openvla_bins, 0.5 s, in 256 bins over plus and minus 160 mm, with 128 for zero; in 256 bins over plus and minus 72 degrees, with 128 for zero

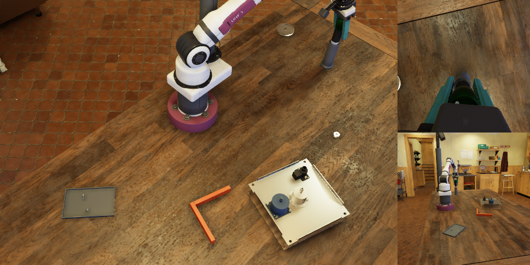R 503 -355 1504, 22 49 84, 43 72 -54, 34. Camera 1880, 2 -61 -79

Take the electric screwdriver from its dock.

129 108 103 127 128 128 77
